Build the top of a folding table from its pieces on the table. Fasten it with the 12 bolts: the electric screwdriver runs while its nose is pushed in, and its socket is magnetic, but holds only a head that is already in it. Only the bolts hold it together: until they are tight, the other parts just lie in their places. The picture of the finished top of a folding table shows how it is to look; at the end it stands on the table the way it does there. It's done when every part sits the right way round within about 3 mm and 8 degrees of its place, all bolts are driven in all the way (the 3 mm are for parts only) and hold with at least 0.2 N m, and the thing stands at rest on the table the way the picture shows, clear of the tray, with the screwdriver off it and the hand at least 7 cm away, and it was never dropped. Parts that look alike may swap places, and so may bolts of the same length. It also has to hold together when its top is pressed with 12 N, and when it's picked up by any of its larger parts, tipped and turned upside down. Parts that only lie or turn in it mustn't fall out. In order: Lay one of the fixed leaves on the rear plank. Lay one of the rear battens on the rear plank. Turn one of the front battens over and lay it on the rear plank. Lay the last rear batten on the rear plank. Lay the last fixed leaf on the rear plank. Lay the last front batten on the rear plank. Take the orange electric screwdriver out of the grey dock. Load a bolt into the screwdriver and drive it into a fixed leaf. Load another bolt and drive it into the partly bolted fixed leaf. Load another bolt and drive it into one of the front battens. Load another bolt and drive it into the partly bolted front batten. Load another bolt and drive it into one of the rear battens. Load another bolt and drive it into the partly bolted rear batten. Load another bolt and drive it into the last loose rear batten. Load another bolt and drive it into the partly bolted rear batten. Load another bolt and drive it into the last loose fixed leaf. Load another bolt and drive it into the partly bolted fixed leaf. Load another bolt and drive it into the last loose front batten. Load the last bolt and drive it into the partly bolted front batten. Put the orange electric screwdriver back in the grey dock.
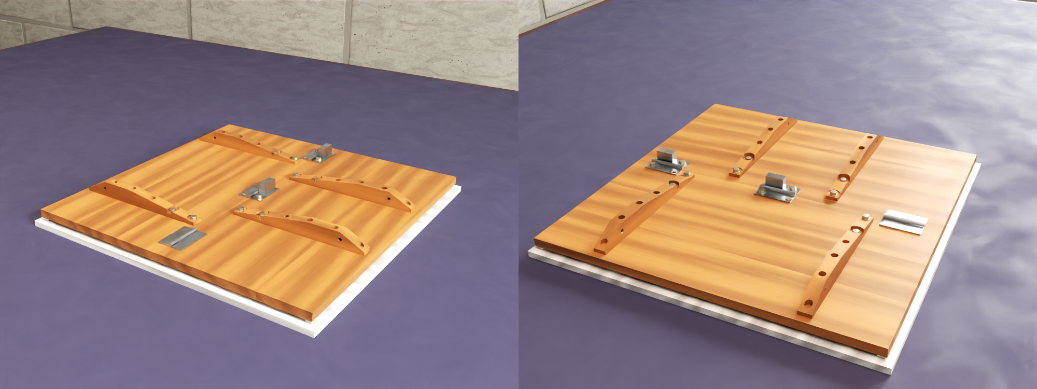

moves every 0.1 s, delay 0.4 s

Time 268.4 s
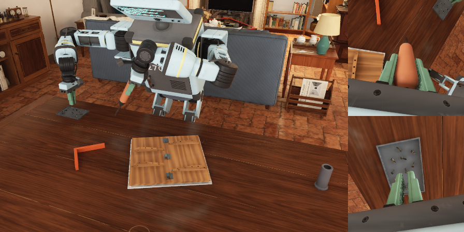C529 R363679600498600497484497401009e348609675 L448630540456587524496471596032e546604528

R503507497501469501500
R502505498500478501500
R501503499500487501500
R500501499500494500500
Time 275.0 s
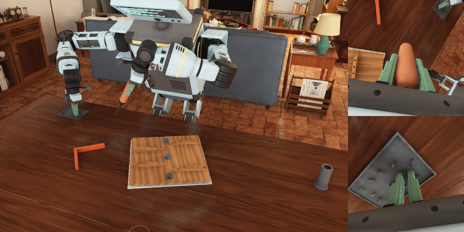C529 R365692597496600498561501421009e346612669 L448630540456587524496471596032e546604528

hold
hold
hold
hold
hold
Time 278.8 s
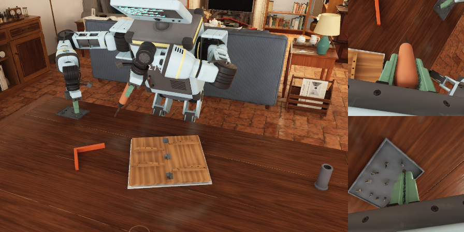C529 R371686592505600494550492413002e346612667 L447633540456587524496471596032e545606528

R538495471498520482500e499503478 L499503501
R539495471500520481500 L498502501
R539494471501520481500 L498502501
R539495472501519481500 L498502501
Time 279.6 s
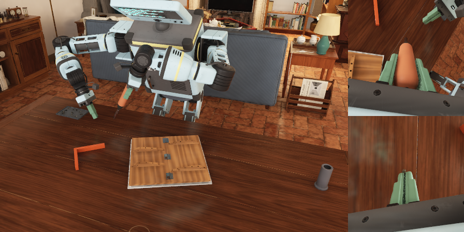C529 R405682568544586474481480404002e346617649 L445636541456587524496471596032e544608528

R522497485503509488500 L499501501
R514498490501506493500
R506499495500503497500
L500499500
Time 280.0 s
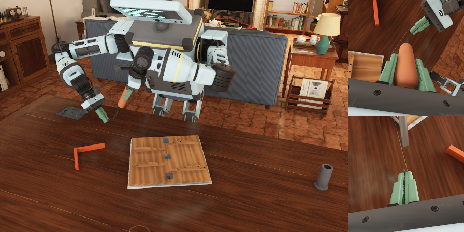C529 R420679556560573467455495411002e348622638 L445637542456587524496471596032e543608528

R500499501
hold
R500500500
hold
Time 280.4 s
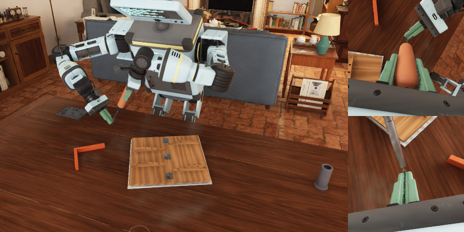C529 R424678553563569464450500413002e348623636 L444637542456587524496471596032e543609528

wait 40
L500500500
L499501501
L498502502
L498502503
L498502502
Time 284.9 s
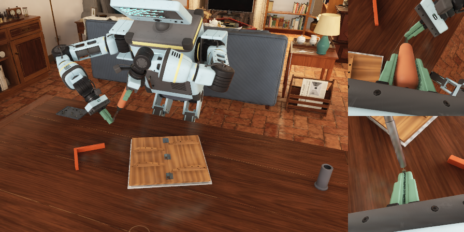C529 R424678554562569464451500413002e348623636 L444637542456587524496471596032e543609528

L499502501
L499501500502497499500
L500500500505491497500
L500500500507486496500
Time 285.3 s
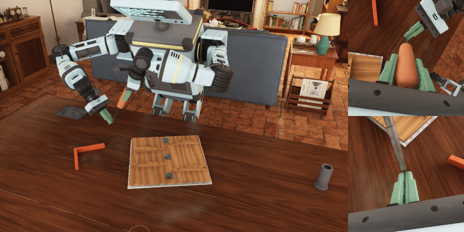C529 R424678554562569464451500413002e348623636 L444639543456587524496471596032e542609528

R500499500 L500500500508484496500
L500499500508484496500
L500499500508484496500
L500500500508484496500
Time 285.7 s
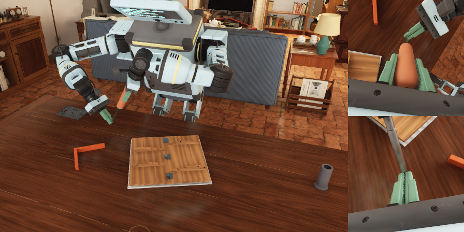C529 R424679554562570464451500413002e348623636 L443639543457587524486467593032e542609528

L500500500508485496500
L500500500507485496500
L500500501507484496500e501494500
L500500501508484496500
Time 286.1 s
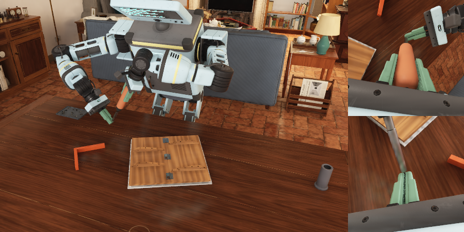C529 R424678554562570464451500413002e348623636 L443639543456587524461457582032e543608528

L500500500508484495500
L499500500508485496500
L500500500508485496500
L500500500508485496500
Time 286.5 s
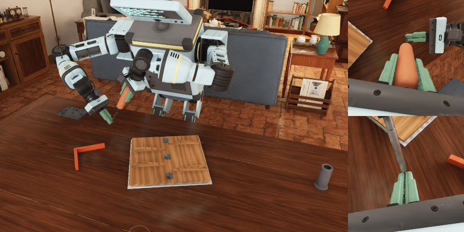C529 R424678554562570464451500413002e348623636 L443639543456587524441452565032e543607528

L500500501508485496500
L500500501506487496500
hold
hold
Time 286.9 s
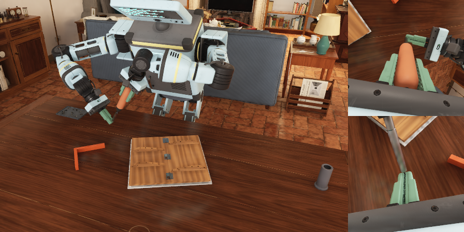C529 R424678554562570464451500413002e348623636 L443639543457587525424450543032e543606528

L500499500500500500500
hold
hold
hold
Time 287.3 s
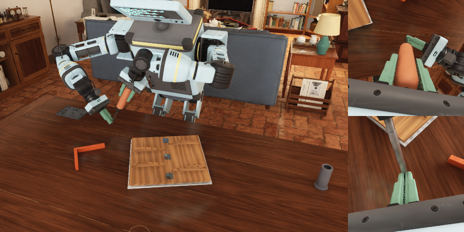C529 R424678554562569464451500413001e348623636 L443639543457587524417451528032e543605528

hold
hold
hold
hold
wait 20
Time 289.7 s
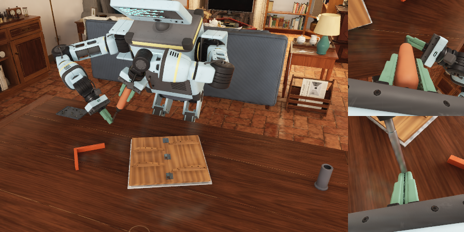C529 R424678554563569464451500413001e348623636 L443639543457587524417451527032e543605528

hold
R500501500500500500514
R500501500500500500509
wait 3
R499499501 L501497499
R498498501 L502495499
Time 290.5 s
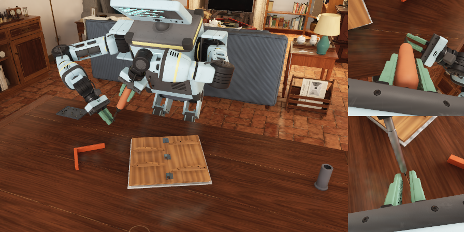C529 R424679554563569464451500413009e348623636 L443639543457587524417451528032e543605528

R496497502 L503493498
R495497503e499495504 L504492498
R496498502 L503492498
R497499501 L502494499
hold
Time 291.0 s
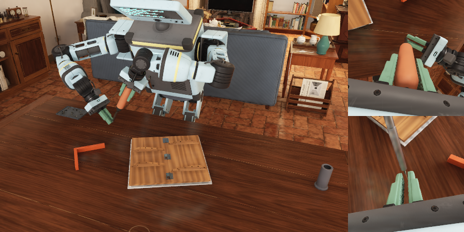C529 R423678554563569464451500413009e348623637 L444638542457587524417451528032e544605528

hold
L501499500
hold
hold
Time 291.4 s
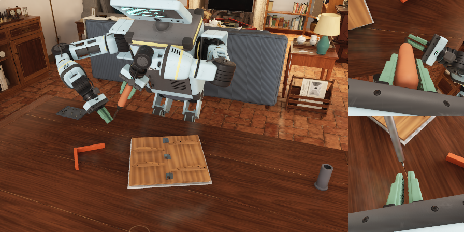C529 R422677555562569464450500413009e348622638 L445636542457587524417451528032e544603528

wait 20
R498500502502502499500 L502499498
R496500504506506499500 L505499494500500499500
R492501508512512498500 L510498487499500498500
R486501512518519496500 L515497480498500497500
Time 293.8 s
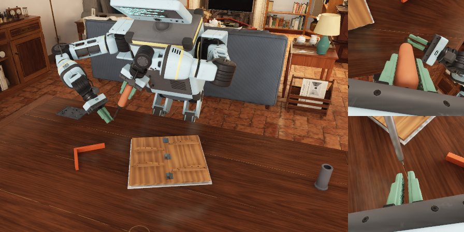C529 R422677555563569464451500413009e348622638 L445636542457587524417451528032e545603528

R481502516522525495500 L519497474498500496500
R479503520526529494500 L521497470497500495500
R478502521527532494500 L522498468496500494500
R477502521526534495500 L523498468496500494500
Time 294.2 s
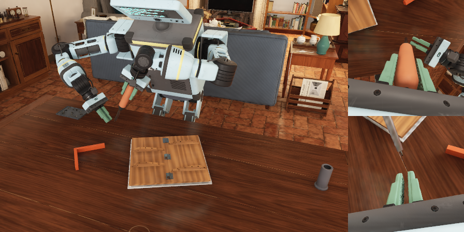C529 R420678557561571465442509419009e347621640 L447636539458588523416453528032e546603528

R477502521525535496500e498489518 L524498468497500494500
R478502520524535496500 L523499468497500495500
R477501520523537497500 L523499468497500495500
R477502521523537497500 L523499468497500494500
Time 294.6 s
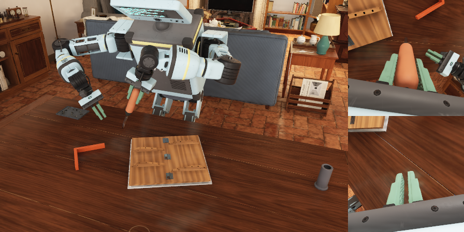C529 R410678566552580469416542466009e346616650 L457635524467593519412463530032e550600528

R478501521521537497500 L523499468496500494500
R478502521520538498500 L523499468496500494500
R478502521519539499500 L522499469497500495500
R477501521518540500500 L522500468497500494500
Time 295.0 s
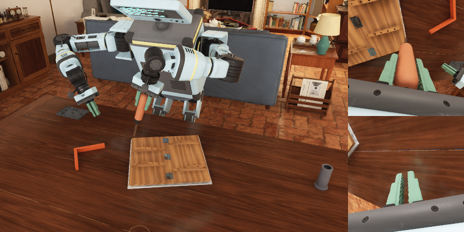C529 R401679574542586473416549523009e345614656 L466635511474595515410470532032e552599528

R477501521517540500500 L523501468496500494500
R477501520515540501500 L522500469496500494500
R477501521514541501500 L522500469497499494500
R477500521513541502500 L522500470496500495500
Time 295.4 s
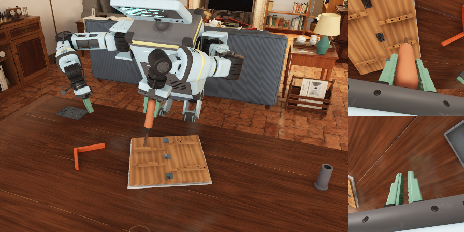C529 R390680584530593480454533582009e346611667 L477635495484598509408481533032e551597529

R477500521512541503500 L521502471496500495500
R478501520510541503500 L519505474497500495500
R478502520508541503500 L514508481498500496500
R479503519507538504500 L508510488
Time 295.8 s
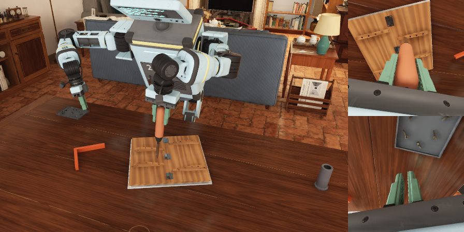C529 R380680593519597486512512599009e348610674 L487636481493600504406492534032e548595529

R484506516506531504500 L504510494499500499500
R489509511504521503500 L502508498
R493509507502513502500 L501504499
R497508503
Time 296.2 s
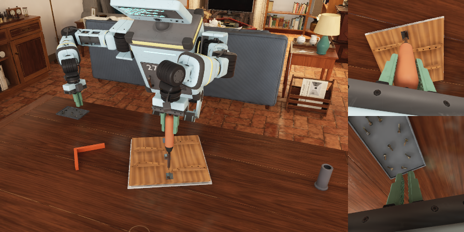C529 R371680601509599491562501579009e349608680 L494638472499600501406499534032e545595529

R499505501500501500500
R500502500
hold
hold
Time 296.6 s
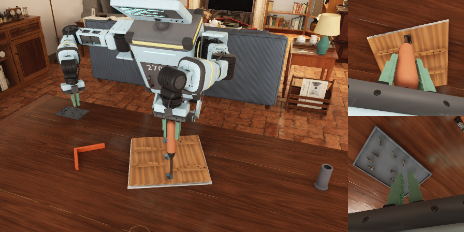C529 R366684606502600496586500552009e350608682 L495642470500600500406500534032e545597528

hold
hold
hold
hold
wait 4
